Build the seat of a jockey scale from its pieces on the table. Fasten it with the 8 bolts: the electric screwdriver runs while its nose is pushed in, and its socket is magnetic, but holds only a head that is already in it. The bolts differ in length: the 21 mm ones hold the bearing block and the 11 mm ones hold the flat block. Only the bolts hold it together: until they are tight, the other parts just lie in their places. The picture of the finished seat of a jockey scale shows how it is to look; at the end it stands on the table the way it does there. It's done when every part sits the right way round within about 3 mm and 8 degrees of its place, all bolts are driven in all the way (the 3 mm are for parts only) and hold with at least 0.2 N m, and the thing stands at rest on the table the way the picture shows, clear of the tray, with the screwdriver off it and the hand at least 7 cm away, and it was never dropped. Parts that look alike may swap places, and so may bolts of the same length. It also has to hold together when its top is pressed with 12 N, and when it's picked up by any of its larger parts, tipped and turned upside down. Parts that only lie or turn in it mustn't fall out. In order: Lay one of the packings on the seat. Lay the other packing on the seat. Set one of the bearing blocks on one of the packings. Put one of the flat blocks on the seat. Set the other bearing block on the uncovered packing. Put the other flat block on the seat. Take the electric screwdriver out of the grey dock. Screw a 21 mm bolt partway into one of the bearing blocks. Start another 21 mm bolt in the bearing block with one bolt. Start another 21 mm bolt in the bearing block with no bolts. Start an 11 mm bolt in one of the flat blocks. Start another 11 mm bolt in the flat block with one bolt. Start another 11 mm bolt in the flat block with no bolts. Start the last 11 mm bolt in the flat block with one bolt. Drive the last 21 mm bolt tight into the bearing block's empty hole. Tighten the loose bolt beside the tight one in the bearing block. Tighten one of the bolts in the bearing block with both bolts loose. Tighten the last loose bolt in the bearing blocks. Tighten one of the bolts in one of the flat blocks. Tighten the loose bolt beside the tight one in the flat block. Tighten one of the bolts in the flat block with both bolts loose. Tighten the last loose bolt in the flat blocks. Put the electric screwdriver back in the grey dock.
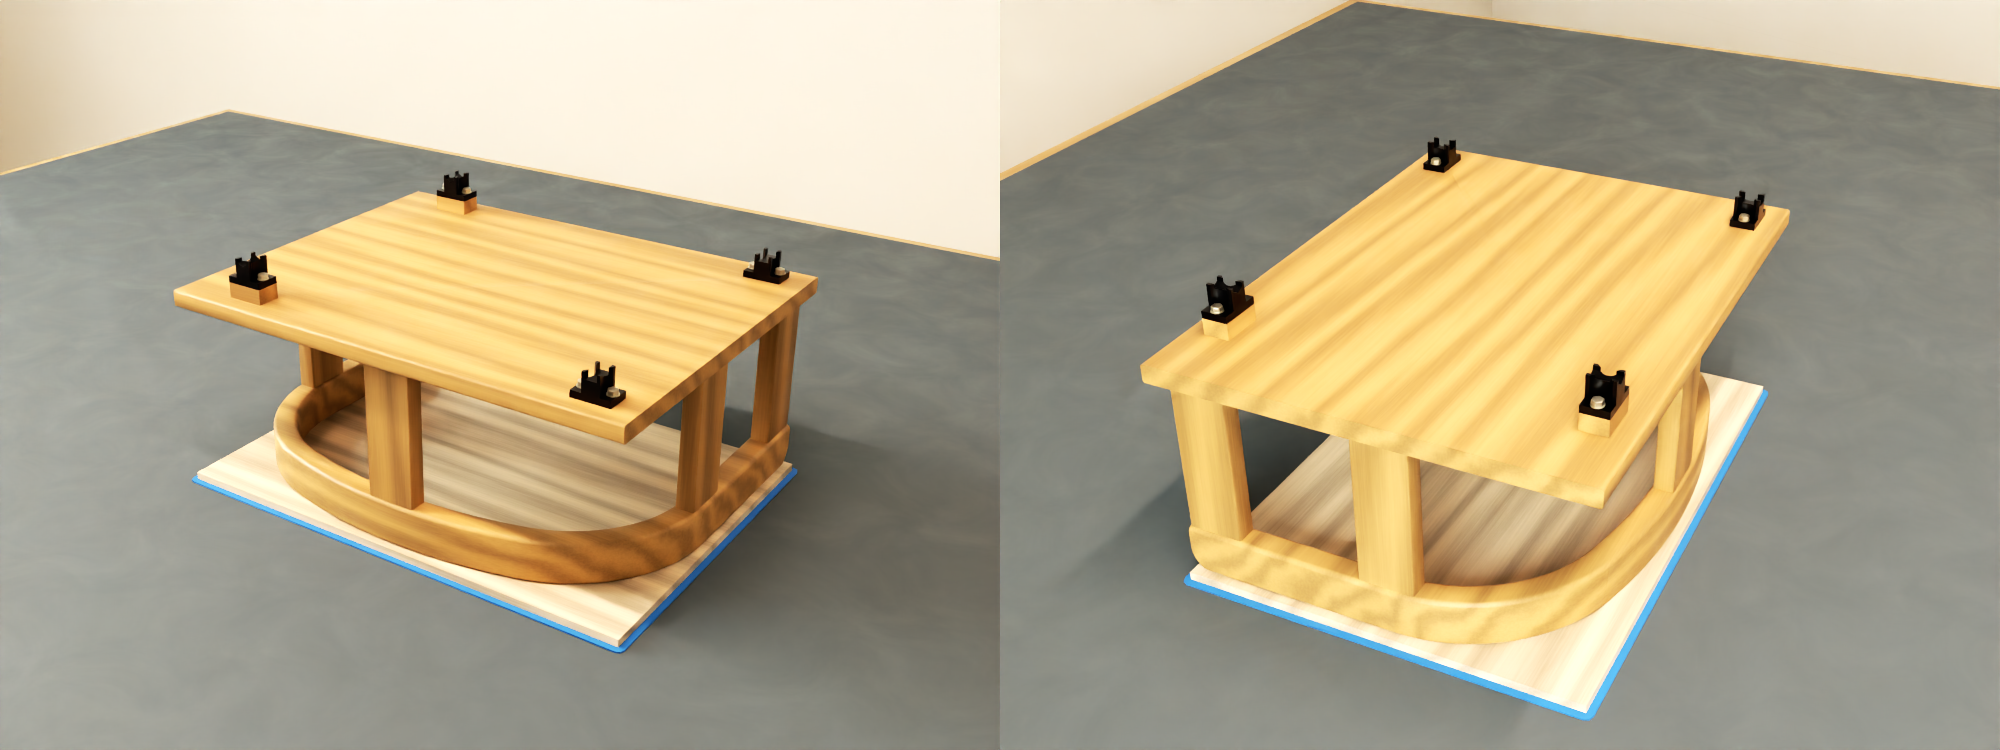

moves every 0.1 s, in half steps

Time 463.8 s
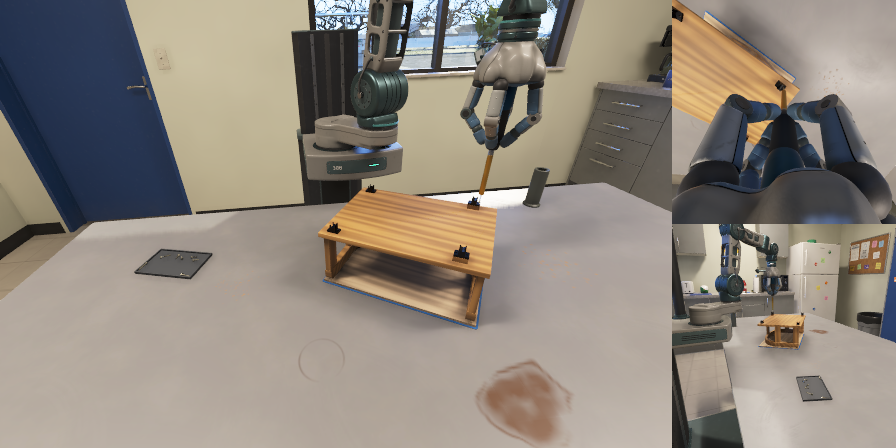C530 R571537395500600499581500441019t500481655i519500655m500519655r481500655e530458453

hold
hold
hold
Rt500521488
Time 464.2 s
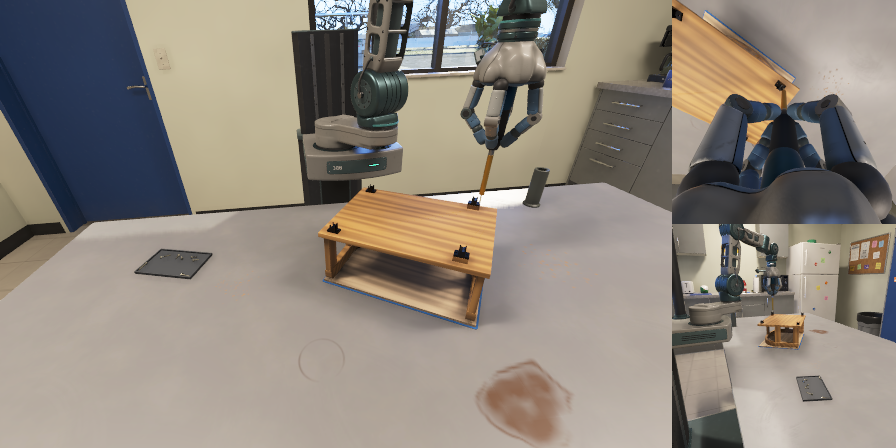C530 R571537395500600499581500441019t500481655i519500655m500519655r481500655e530458454

hold
hold
R498506501
R498508501
